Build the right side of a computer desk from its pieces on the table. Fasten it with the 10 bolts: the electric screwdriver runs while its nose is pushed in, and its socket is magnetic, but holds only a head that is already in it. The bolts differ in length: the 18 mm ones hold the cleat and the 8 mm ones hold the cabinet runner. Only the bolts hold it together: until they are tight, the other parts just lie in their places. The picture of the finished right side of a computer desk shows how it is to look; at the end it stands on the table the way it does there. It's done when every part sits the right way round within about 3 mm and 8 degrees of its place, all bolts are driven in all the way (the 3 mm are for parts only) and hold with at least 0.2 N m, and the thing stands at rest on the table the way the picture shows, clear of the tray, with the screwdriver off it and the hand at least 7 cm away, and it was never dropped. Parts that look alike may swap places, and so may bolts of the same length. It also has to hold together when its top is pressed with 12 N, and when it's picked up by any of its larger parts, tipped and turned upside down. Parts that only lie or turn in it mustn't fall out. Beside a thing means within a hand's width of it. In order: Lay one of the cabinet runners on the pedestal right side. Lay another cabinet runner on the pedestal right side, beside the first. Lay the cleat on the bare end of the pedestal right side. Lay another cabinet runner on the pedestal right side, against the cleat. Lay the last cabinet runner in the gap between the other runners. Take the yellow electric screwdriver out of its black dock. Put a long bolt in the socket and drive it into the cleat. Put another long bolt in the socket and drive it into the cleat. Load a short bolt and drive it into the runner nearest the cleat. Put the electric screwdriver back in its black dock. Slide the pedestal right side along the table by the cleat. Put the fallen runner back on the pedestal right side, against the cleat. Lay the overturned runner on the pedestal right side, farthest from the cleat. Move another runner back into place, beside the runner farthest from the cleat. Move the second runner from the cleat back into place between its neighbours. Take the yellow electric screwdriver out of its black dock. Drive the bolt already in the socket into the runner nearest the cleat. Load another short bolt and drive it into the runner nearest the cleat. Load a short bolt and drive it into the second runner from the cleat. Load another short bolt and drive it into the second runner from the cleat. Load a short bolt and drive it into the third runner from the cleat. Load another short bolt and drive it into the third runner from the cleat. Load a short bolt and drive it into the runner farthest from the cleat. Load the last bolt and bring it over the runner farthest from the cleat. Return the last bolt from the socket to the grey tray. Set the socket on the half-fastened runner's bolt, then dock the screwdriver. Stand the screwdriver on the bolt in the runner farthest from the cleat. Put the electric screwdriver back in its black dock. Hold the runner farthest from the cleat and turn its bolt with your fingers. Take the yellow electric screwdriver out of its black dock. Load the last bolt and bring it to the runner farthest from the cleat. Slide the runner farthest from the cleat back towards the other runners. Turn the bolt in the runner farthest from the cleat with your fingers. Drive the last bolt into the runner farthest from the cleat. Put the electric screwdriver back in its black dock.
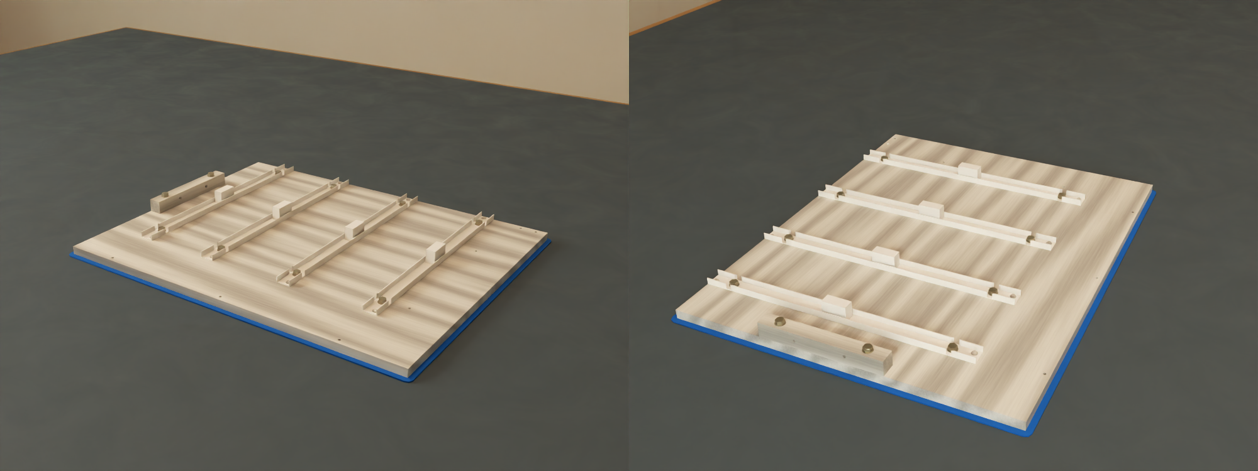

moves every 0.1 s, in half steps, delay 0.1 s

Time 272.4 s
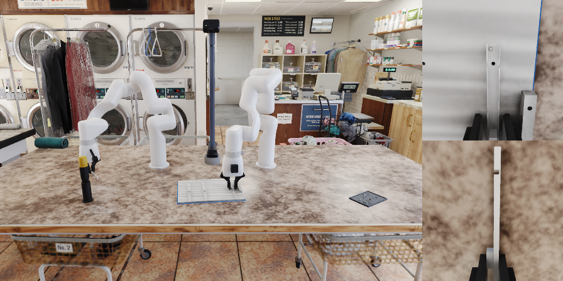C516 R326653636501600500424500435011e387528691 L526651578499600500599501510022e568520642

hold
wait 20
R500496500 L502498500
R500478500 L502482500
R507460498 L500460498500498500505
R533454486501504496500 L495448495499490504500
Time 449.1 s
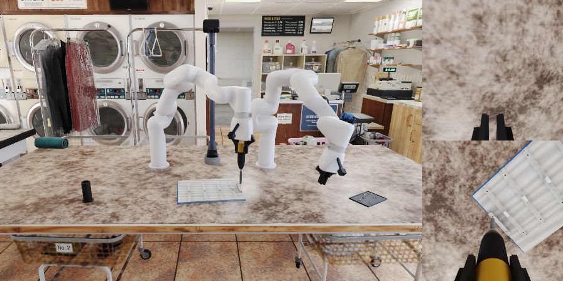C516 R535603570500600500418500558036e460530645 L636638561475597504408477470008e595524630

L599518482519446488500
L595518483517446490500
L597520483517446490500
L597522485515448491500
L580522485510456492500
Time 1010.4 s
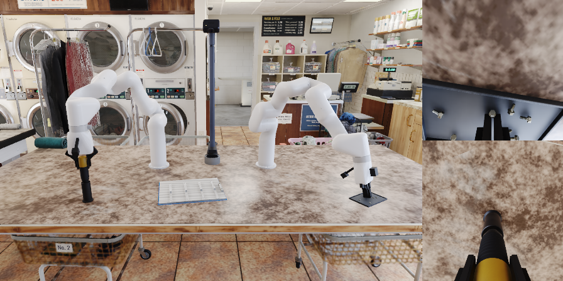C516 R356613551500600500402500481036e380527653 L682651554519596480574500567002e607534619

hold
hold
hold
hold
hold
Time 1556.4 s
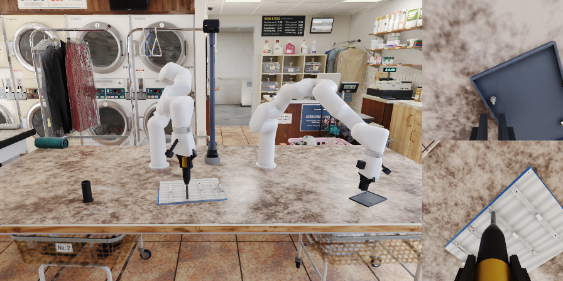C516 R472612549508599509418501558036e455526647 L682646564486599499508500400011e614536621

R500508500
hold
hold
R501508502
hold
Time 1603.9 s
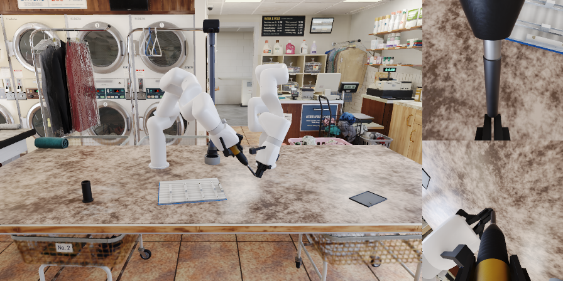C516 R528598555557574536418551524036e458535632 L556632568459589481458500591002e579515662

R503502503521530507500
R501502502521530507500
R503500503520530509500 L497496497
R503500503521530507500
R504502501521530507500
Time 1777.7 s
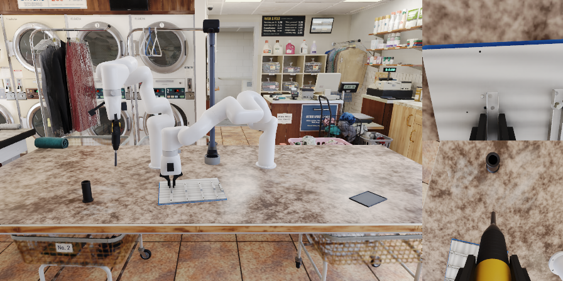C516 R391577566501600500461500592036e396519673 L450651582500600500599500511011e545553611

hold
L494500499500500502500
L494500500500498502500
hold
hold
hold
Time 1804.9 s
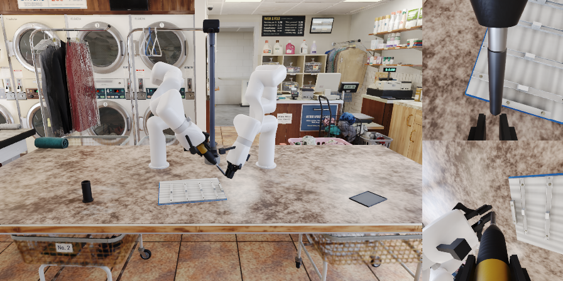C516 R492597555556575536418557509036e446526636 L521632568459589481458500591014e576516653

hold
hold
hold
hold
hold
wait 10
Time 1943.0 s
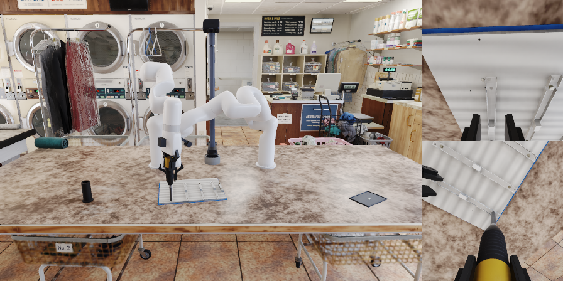C516 R453612547491599495562501422036e430518647 L450644582505591460599500512026e545547616

hold
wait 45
L500504500
L500516500
L500526500
L500526500
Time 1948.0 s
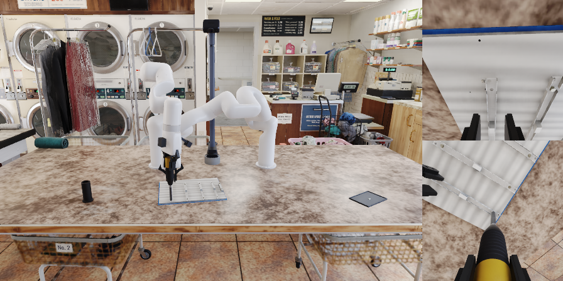C516 R453612547491599494563501422036e430517647 L450645582505591460599500512026e544548616

L498516500
L500512500
L500508500
hold
hold
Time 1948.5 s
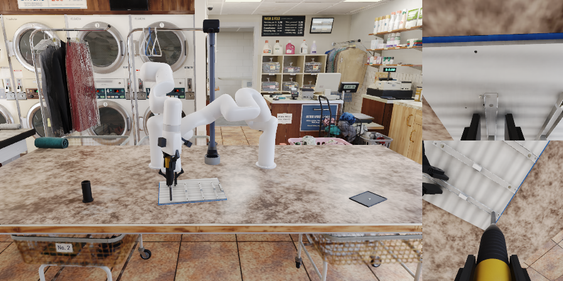C516 R453612547491599494563501422036e430517647 L450650582505591460599500512026e543550615

L500500500500500500474
hold
hold
hold
hold
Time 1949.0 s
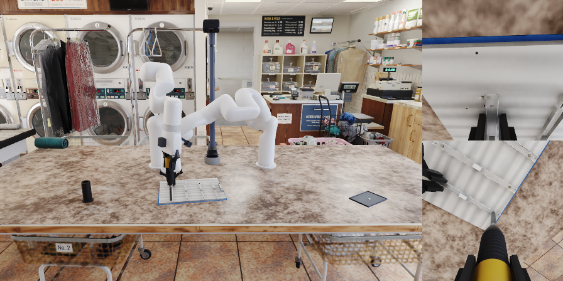C516 R453612547491599494563501422036e430517647 L449650582505591460599500512012e543550615

hold
hold
hold
hold
hold
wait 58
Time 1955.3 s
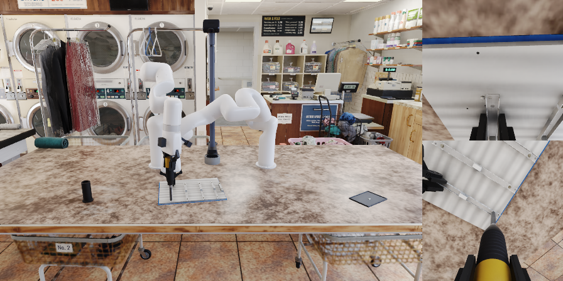C516 R453612547491599494563501422036e430517647 L449650582505591460599500512011e543550615

hold
hold
hold
hold
hold
hold
hold
hold
hold
hold
hold
hold
hold
hold
hold
hold
hold
hold
hold
hold
hold
hold
L500498500
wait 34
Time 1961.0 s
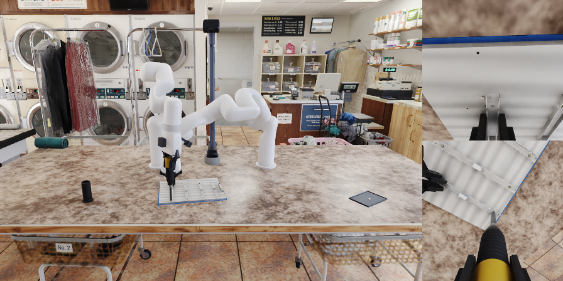C516 R453612547491599494563501422036e430517647 L449650582505591460599500512011e543550615

hold
hold
hold
hold
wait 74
L498500500
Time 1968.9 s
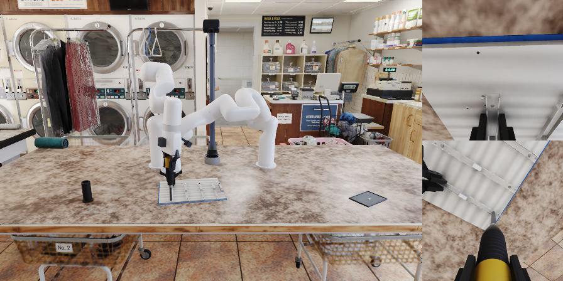C516 R453612547491599494563501422036e430517647 L449650582505591460599500512011e543550615

hold
hold
hold
hold
hold
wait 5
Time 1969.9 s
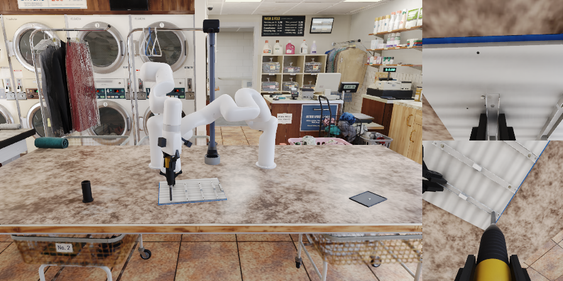C516 R453612547491599494563501422036e430517647 L449650582505591460599500512011e543550616

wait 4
R500498500500496500500
R500498500500486500500
R500498500500478500500
R500498500500476502500
R500498500500476500500
R500498498500478500500
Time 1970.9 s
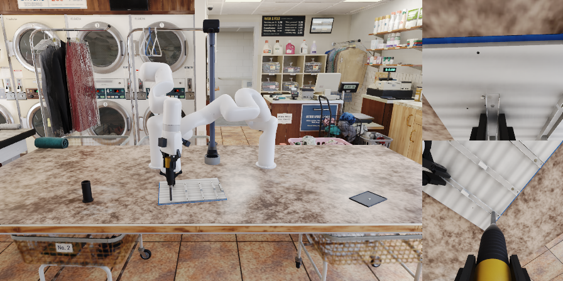C516 R453612547492599493574501433036e429517648 L449650582505591460599500512011e543550616

R500498500500478500500
R500498500500478500500
R500498500500482500500
hold
hold
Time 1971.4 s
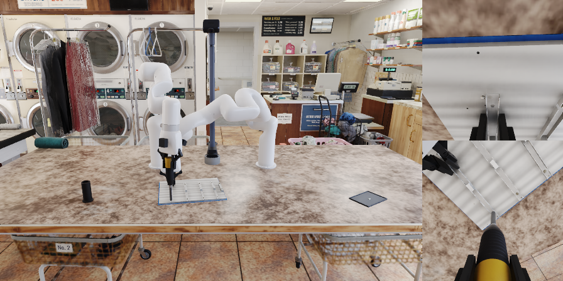C516 R453612546494599492585501447036e428517648 L449650582505591460599500512011e543550616

hold
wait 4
R500498500500498500500
R500498500500490500500
R500498500500480500500
R500498500500476500500
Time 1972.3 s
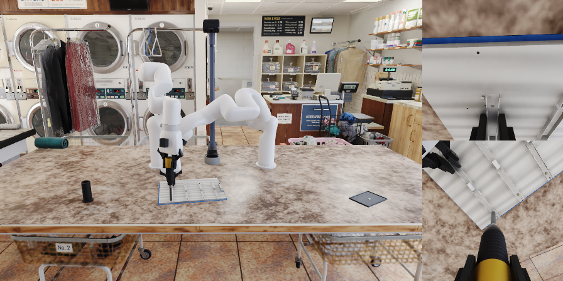C516 R453612547494599492587501451036e428517648 L449650582505591460599500512011e543550616

R500498500500478500500
R500498500500478500500
R500498500500476500500
R498498500500478498500
R500498500500480500500
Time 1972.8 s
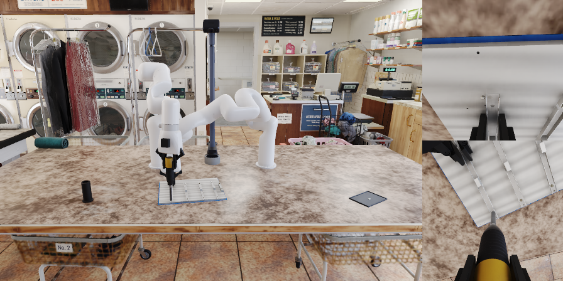C516 R453612547496599490596501471036e427517649 L449650582505591460599500512011e543550616

R502498500500488500500
hold
hold
hold
hold
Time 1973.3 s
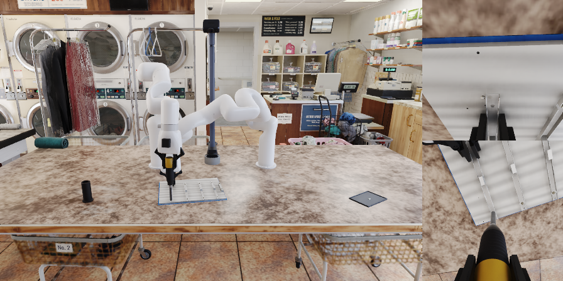C516 R453612546497599490598501480036e426517649 L449650582505591460599500512011e543550616

hold
hold
hold
hold
hold
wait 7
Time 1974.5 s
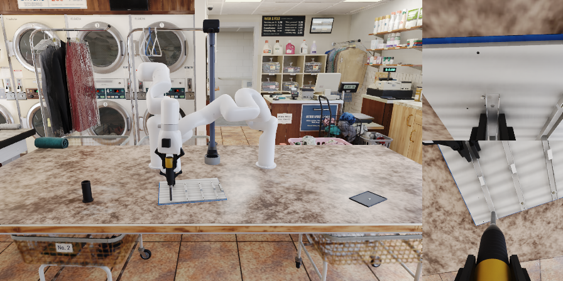C516 R453612546497599490598501480036e426517649 L449650582505591460599500512011e543550616

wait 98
L500500500500500502515
hold
hold
hold
hold
hold
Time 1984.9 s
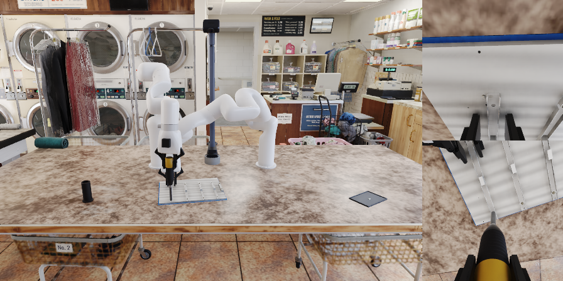C516 R453612546497599490598501480036e426517649 L449650582504591460599501512026e543550615

hold
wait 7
L500496500
R500494500 L500484500
R500490500 L500472500
R500482498 L500470500
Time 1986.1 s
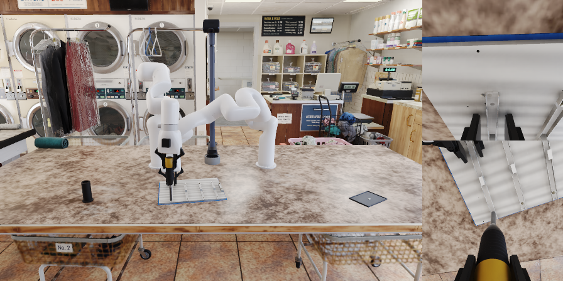C516 R453612547497599490598501480036e426517649 L449648582504591459599501512026e543549616

R500478498 L500480500500500498500
R498480500 L500490498
R498484501
R500488500 L500500500
hold
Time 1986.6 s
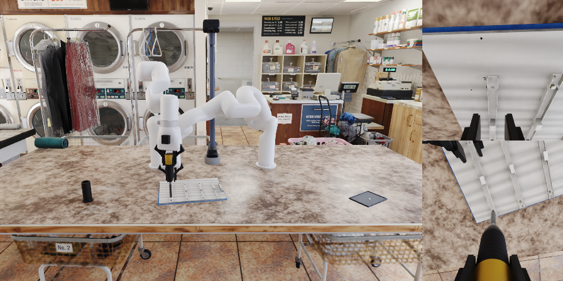C516 R453607546497599490598501480036e425516650 L449644582505591459599500512026e544547617

hold
hold
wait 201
R500496500500512500500
R500496500500528500500
R500498500500536500500
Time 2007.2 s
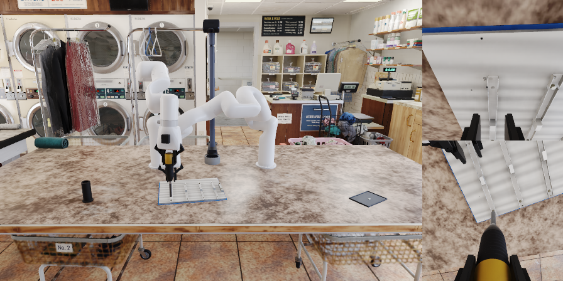C516 R453607547497599490597501477036e425516650 L449644582505591459599500512026e544547617

R500498500500538500500
R500498500500536500500
R500498500500536500500
R500500502500538502500
R500496500500538500500
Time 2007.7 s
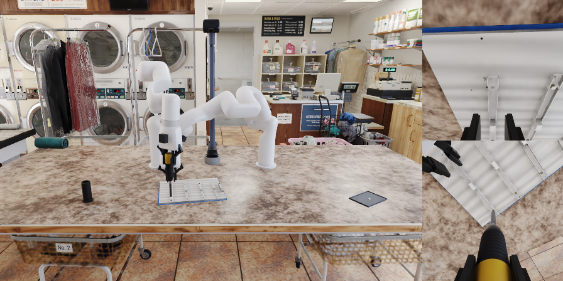C516 R453607547494599492584501445036e426517649 L449644582505591459599500512026e544547617

R502496500500538500500
R500498500500538500500
R500500500500536500500e515502498
R500498500500536500500
R500496500500538500500
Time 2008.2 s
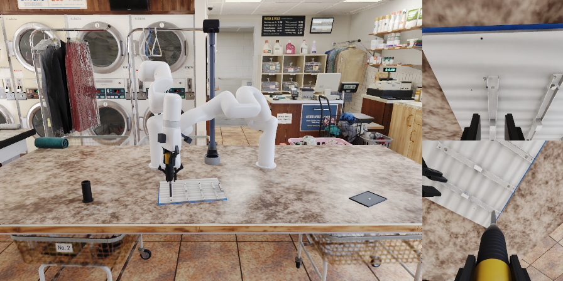C516 R453607547491599495556501417036e430517648 L449644582505591459599500512026e544547617

R498498500500538500500
R498500500500536502500
R500498500500536502500
R502498500500536500500
R500500500500538500500
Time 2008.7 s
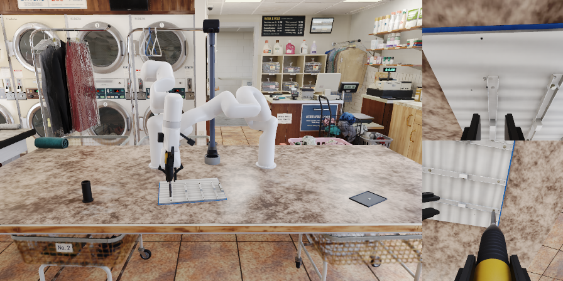C516 R453607547489599499524501403036e432518647 L449644582505591459599500512026e544547617

R498500500500536500500
R500498500500532500500
R500496500500532500500
R500498500500534500500
R500500500500536500500
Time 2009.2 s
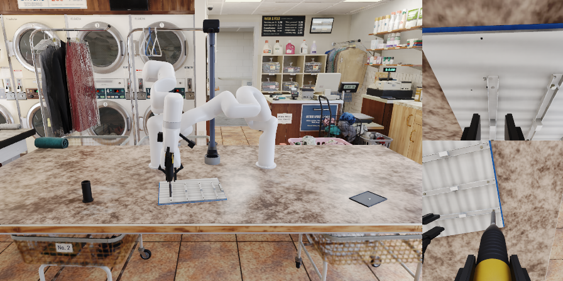C516 R453607547489599502494501400036e434519646 L449644582505591459599500512026e544547617

R500500500500536500500e515504498
R500498500500536500500
R500498500500536500500
R500498500500534500500
R500498500500532500500
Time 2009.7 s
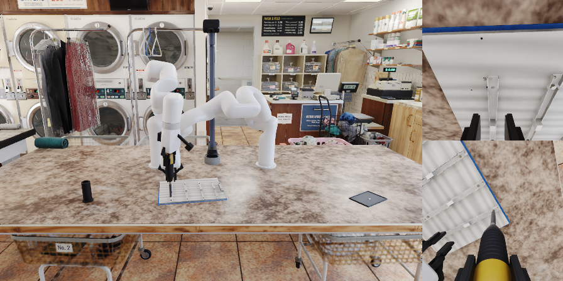C516 R453608547491599506460502408036e437520645 L449644582505591459599500512026e544547617

R500498500500532500500
R500500500500536500500
R500498500500538500500
R500498500500536500500
R500498500500536500500
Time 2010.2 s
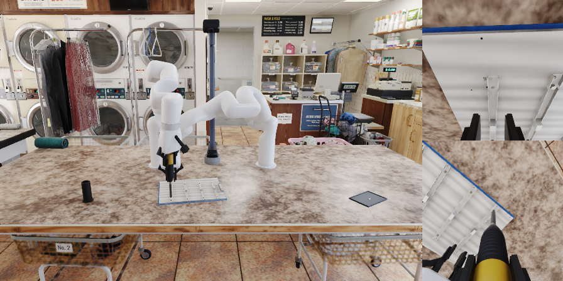C516 R453608547493599509432502427036e439520644 L449644582505591459599500512026e544547617

R500498500500536500500
R500498500500534500500e510502501
R500498500500532500500
R502498500500532500500
R500498498500536500500
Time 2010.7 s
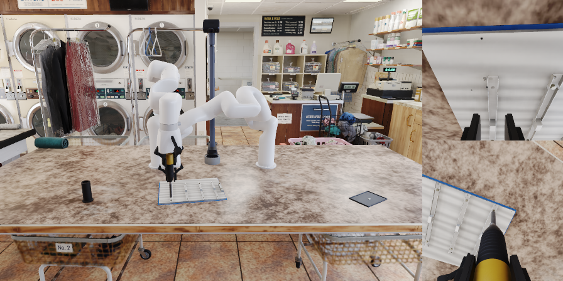C516 R453608547496599510412502453036e440521643 L449644582505591459599500512026e544547617

R502500500500538500500
R500500500500538500500
R498498500500536500500
R498498500500534500500
R500498500500532500500
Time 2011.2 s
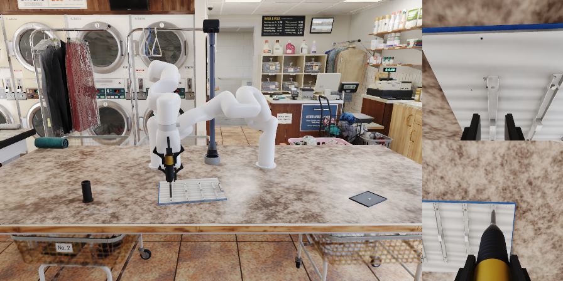C516 R453608547500599511401502489036e441521643 L449644582505591459599500512026e544547617

R500498500500532500500e507502504
R500500500500534500500
R501500502500536500500
R500498500500538500500
R502496500500538500500
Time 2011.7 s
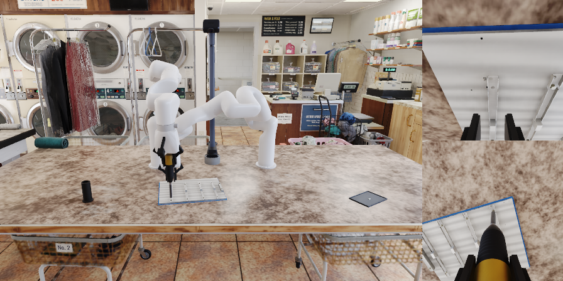C516 R453609547503599511402501518036e442521644 L449644582505591459599500512026e544547617

R500498500500536500500
R498498500500534500500
R500498500500534500500
R500498500500534500500
R500500500500534500500e507500506
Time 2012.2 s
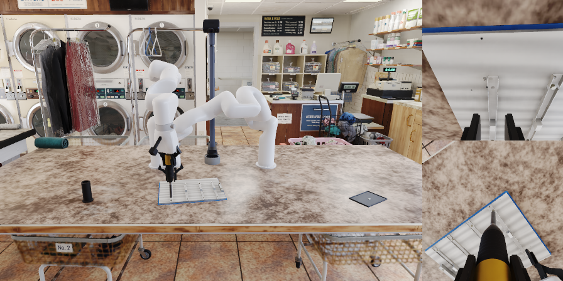C516 R453609547507599509414501550036e442521645 L449644582505591459599500512026e544547617

R500498498500534500500
R502500500500536500500
R498498500500538500500
R500500500500536500500
R500498498500536500500
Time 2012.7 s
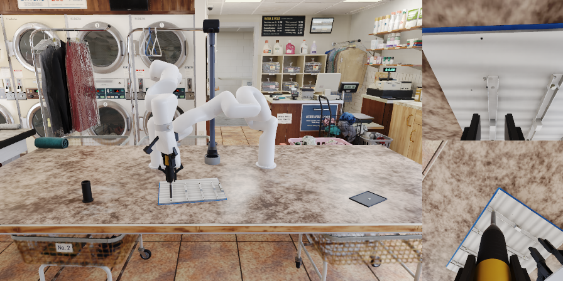C516 R453609547509599506436501577036e443521647 L449644582505591459599500512026e544547617

R500498500500538500500
R500498500500536500500
R500498500500534500500e512502509
R500498500500528500500
R500498500500518500500
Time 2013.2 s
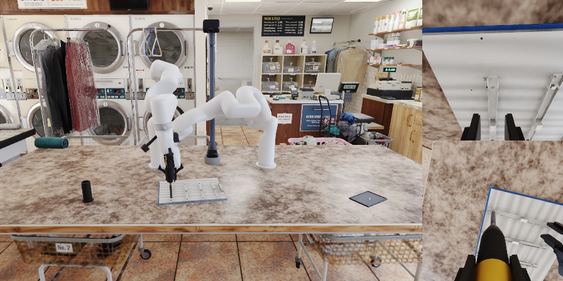C516 R454609547511599502468501595036e445521649 L449644582505591459599500512026e544547617

hold
hold
hold
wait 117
R500500500
R499502498
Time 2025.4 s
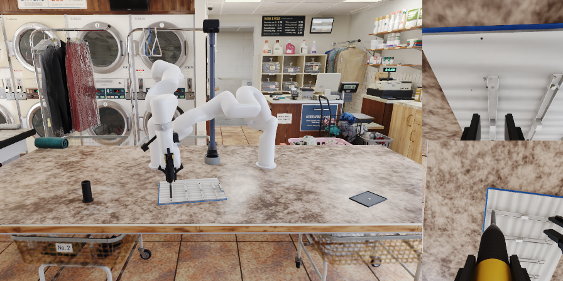C516 R453609547511599502473501596036e445521649 L449644582505591459599500512026e544547617

R499504498
R499502498
R500502500
hold
hold
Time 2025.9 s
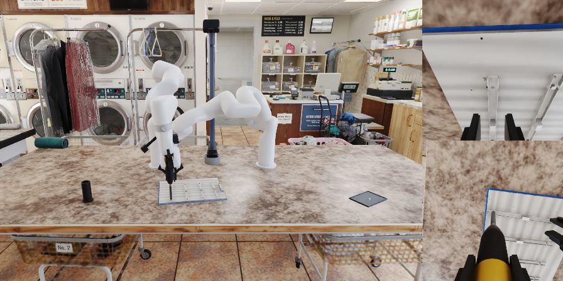C516 R453610546511599502473501596036e445521649 L449644582505591459599500512026e544547617

hold
hold
hold
hold
hold
hold
hold
hold
hold
hold
hold
hold
hold
hold
hold
hold
hold
hold
hold
hold
hold
hold
hold
hold
hold
hold
hold
hold
hold
hold
hold
hold
hold
hold
hold
hold
hold
hold
hold
hold
hold
hold
hold
hold
hold
hold
hold
hold
hold
hold
hold
hold
hold
hold
hold
hold
hold
hold
R498500500
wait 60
R500500500
hold
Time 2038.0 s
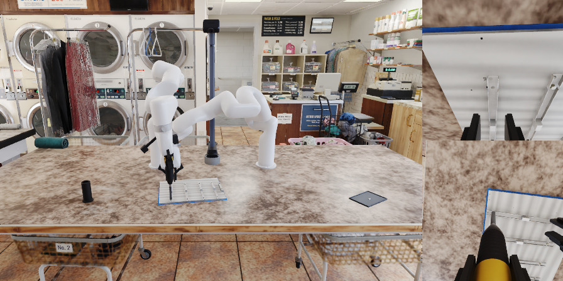C516 R453611546511599502473501596036e445521648 L449644582505591459599500512026e544547617

R500500500
hold
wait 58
R500500500
hold
hold
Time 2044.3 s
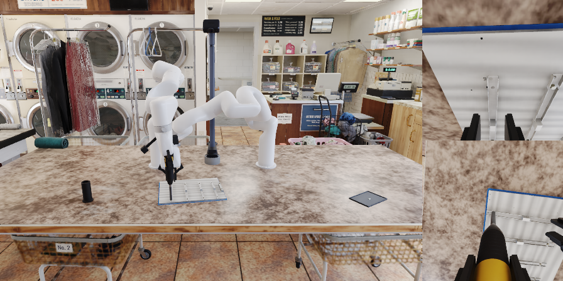C516 R453611546511599502473501596036e446521648 L449644582505591459599500512026e544547617

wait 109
R502500500
hold
hold
R500496498
hold
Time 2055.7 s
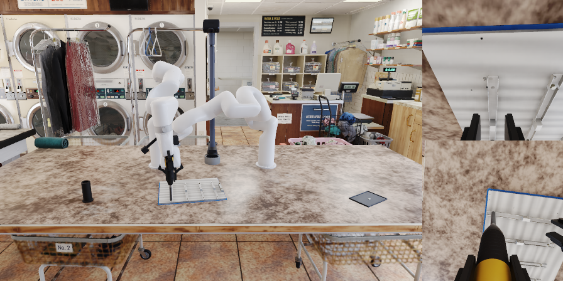C516 R453612547511599502473501596036e446522648 L449644582505591459599500512026e544547617

hold
hold
R500496500
hold
hold
R500498500
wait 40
